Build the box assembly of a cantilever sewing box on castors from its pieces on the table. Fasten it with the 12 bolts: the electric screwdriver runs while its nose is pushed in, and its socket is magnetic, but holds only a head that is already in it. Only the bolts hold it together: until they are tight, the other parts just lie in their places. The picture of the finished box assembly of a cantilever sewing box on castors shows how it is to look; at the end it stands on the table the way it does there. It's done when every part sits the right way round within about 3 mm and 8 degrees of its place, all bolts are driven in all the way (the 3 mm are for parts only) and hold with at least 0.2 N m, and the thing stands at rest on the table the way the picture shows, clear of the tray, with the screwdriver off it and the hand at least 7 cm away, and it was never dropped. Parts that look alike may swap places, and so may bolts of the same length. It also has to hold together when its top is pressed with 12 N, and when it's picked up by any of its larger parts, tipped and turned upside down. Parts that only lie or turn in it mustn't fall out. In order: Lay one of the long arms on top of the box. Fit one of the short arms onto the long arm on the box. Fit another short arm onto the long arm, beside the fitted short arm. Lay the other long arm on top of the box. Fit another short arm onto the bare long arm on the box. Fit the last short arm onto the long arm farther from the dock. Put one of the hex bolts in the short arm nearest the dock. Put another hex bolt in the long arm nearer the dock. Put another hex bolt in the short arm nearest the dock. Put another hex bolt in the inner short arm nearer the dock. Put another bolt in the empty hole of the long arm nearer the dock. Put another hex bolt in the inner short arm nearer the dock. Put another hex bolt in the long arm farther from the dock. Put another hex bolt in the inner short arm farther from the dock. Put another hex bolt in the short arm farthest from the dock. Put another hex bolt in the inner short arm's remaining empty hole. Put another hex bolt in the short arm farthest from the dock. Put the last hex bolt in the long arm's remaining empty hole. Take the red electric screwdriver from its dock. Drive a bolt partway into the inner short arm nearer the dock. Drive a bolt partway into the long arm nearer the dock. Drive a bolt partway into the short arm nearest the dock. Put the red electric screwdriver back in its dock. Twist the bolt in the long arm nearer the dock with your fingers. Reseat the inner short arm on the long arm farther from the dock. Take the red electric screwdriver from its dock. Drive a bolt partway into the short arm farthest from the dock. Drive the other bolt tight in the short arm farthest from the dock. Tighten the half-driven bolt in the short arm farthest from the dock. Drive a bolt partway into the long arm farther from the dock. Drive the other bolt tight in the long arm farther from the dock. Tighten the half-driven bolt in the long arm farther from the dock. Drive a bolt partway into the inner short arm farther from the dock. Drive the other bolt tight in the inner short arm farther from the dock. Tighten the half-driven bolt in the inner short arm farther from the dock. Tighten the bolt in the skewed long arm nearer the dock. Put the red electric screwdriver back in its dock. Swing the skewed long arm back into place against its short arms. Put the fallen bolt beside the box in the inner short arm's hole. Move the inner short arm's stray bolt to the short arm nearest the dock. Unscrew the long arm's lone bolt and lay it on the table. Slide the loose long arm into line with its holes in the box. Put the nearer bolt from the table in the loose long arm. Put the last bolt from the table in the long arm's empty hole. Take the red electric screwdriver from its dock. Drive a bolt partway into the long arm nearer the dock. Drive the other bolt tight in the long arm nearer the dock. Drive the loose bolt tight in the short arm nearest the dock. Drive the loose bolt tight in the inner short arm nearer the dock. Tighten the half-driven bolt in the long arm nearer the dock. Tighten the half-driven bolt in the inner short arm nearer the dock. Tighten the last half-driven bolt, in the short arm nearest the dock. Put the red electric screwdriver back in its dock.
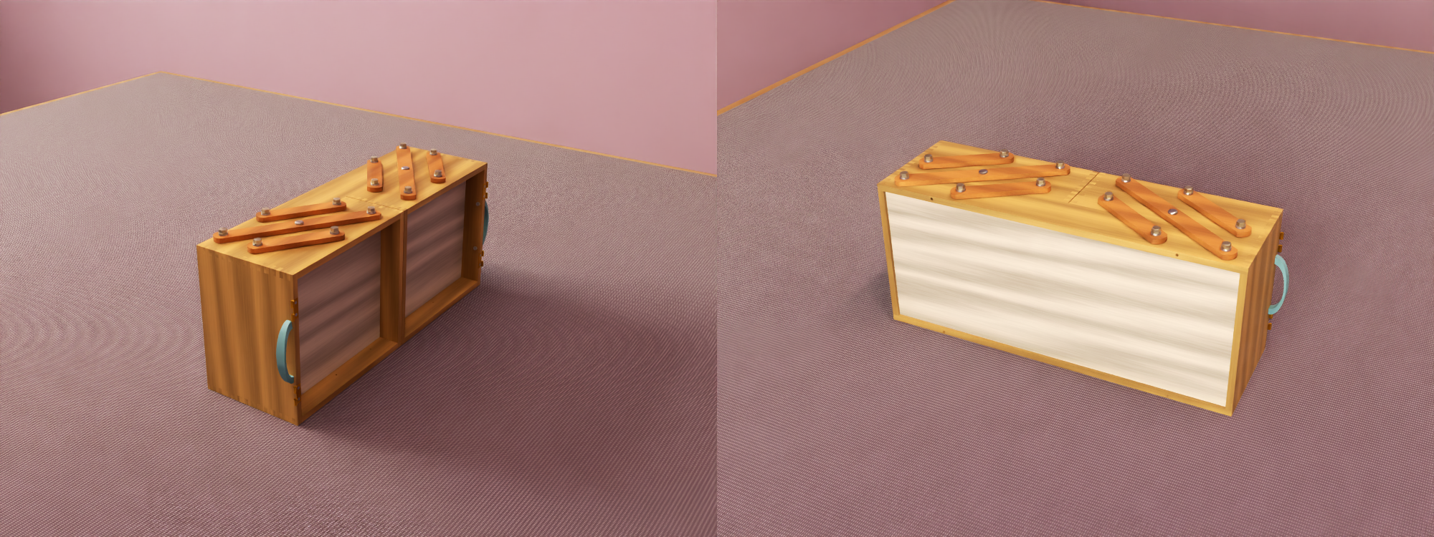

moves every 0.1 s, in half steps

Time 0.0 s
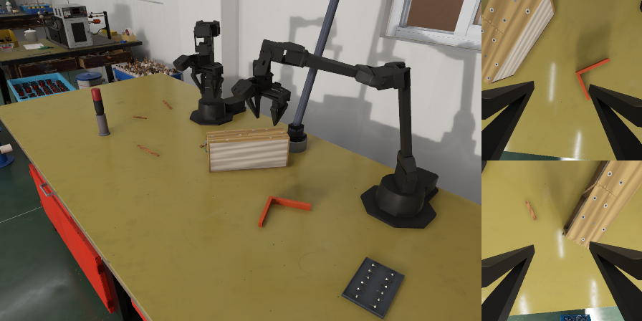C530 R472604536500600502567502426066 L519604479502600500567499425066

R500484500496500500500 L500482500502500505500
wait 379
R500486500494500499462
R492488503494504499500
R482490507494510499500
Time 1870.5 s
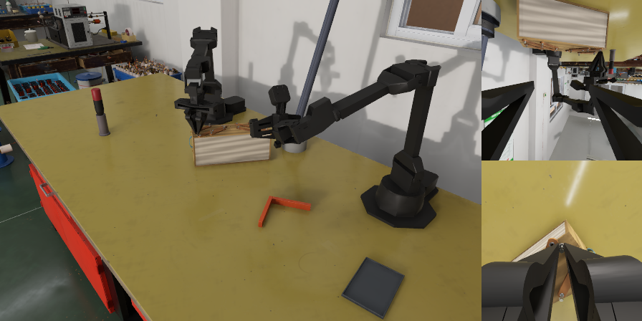C530 R463633522497600502406496535006 L518613491466537586406494466066

R505494498
hold
hold
hold
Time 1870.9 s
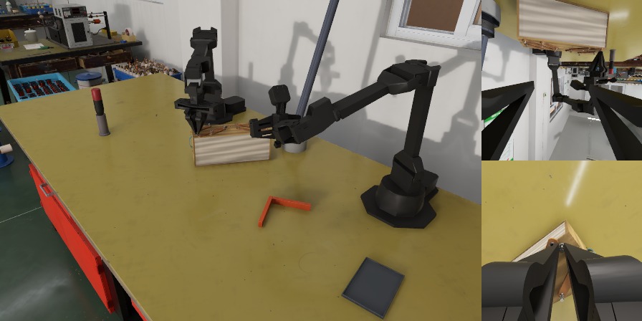C530 R463633521497600502406496535006 L518613491466537586406494466066

hold
hold
hold
hold
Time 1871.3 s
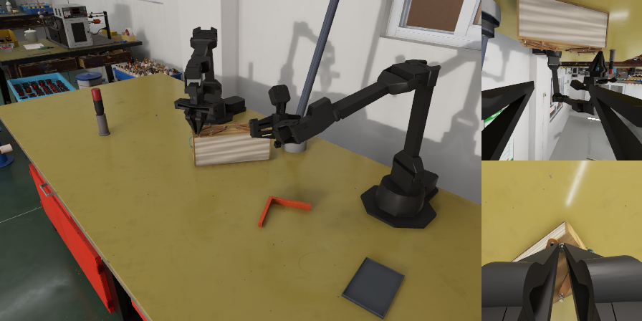C530 R463633521497600502406496535006 L518613491466537586406494466066

hold
hold
R504492500
hold
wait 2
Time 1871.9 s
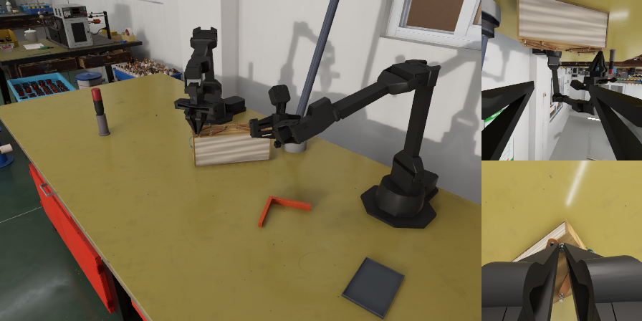C530 R463633521497600502406496535006 L518613491466537586406494466066

hold
hold
R504492500498500499514
R504492500498500499507
hold
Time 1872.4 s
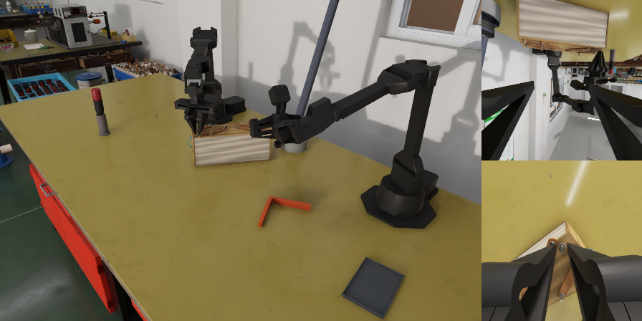C530 R463633521497600502406497535013 L518613491466537586406494466066

hold
hold
R503482499496510500500
R503472499491524500500
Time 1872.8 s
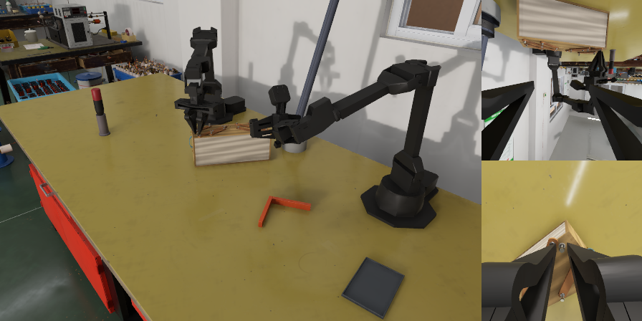C530 R463633521497600502407497537013 L518613491466537586406494466066

R503462497488550503500
R502452496486572502500
R502450496483594503500
R504454495484610502500
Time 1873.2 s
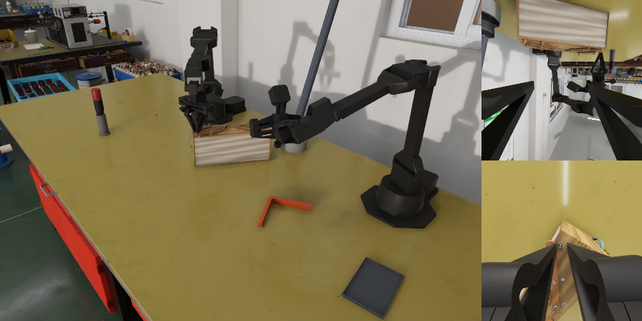C530 R462632522496600501432497573013 L518613491466537586406494466066

R505464494486620502500
R505472494487622501500
R506476492488622501500
R504478491488624501500
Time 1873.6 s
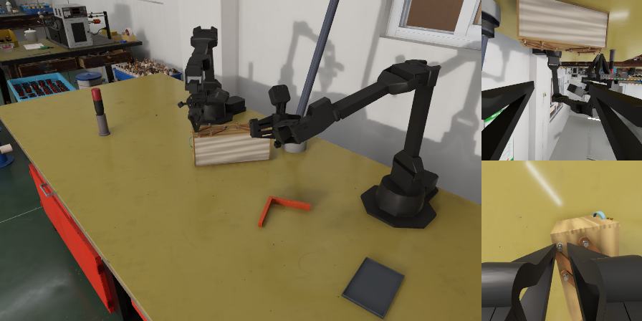C530 R462631522495600501498499600013 L518613491466537586406494466066

R504480491488624501500
R504482491489624500500
R507484490489624500500
R507482490487624499500
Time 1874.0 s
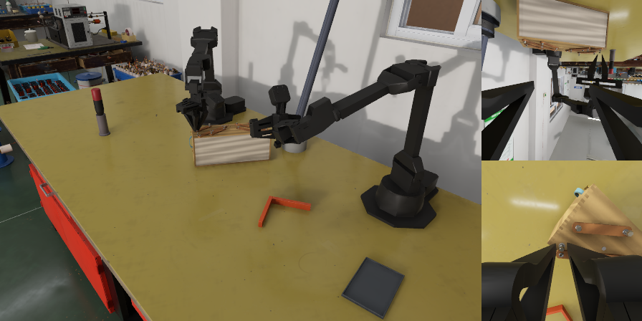C530 R462631521495600502566502575013 L518613491466537586406494466066

R506480492487624499500
R505478494487624499500
R502474495487626499500
R499472497487626499500
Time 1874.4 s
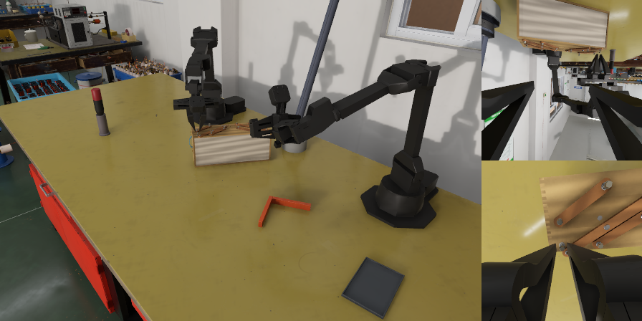C530 R462631521495600502598504521013 L518613491466537586406494466066

R496468498486626498500
R496468498486626498500
R494466499486628498500
R492466499486628498500
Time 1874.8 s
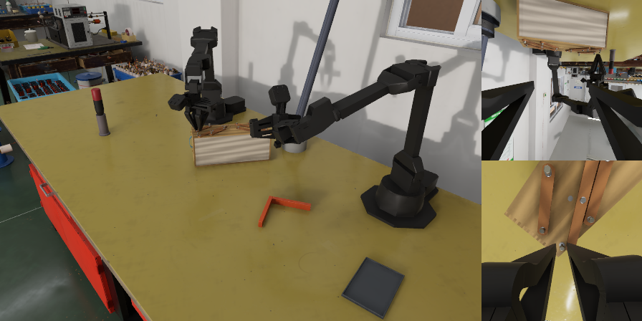C530 R462631521496600501581504442013 L518613491466537586406494466066

R492468499486626498500
R494472499487626499500
R496474500487626499500
R496478498490626498500
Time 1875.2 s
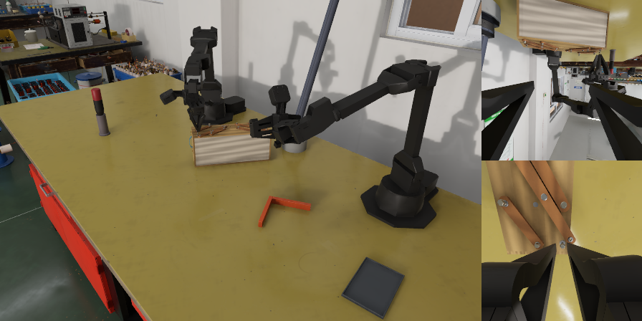C530 R462631521496600501530502405013 L518613491466537586406494466066

R498482499492626499500
R499488497492626499500
R501492498493626501500
R502494496493624501500
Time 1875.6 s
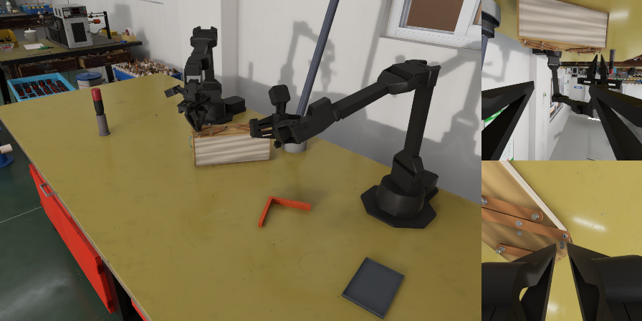C530 R462631521497600501450499413013 L518613491466537586406494466066

R503496497495618502500
R505496498495604502500
R505496498495582502500
R505496498495560502500
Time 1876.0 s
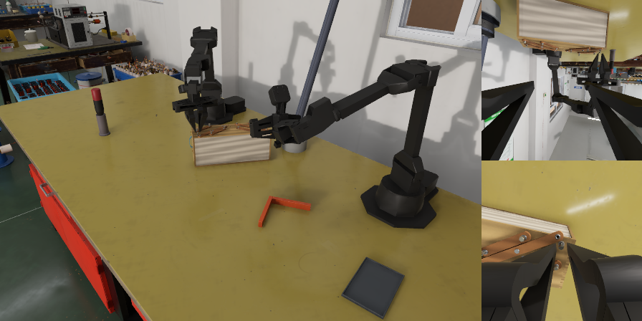C530 R462631521496600501413497451013 L518613491466537586406494466066

R505498498496536500500
R505500498
hold
R504498500
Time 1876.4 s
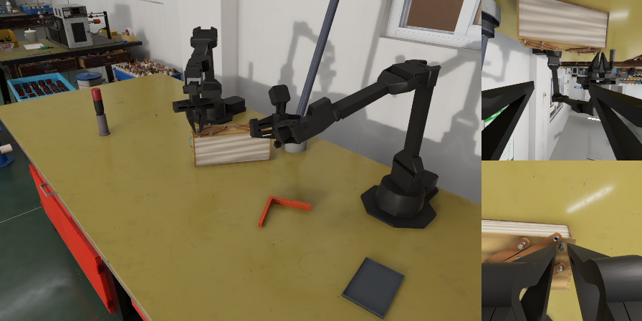C530 R462632521496600501406497465013 L518613491466537586406494466066

hold
hold
R505492498
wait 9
R505490498497500501487
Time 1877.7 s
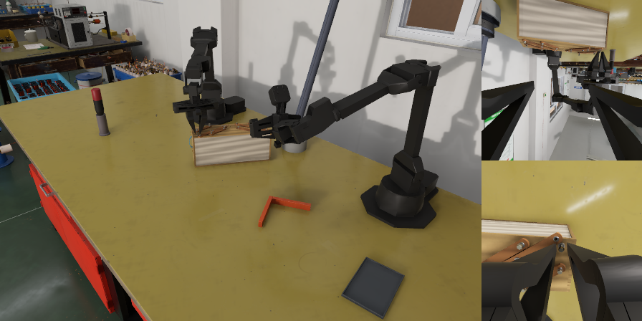C530 R462633521496600501406497465013 L518613491466537586406494466066

hold
hold
hold
hold
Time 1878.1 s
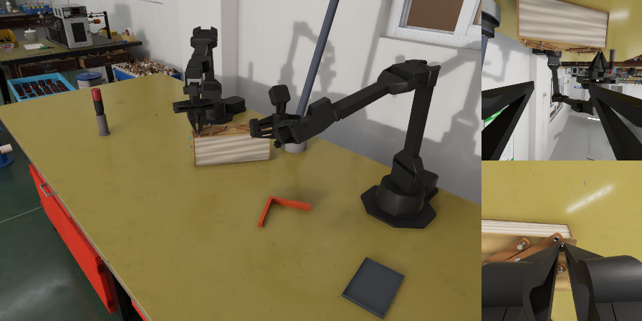C530 R462633521496600501406497465006 L518613491466537586406494466066

hold
hold
hold
hold
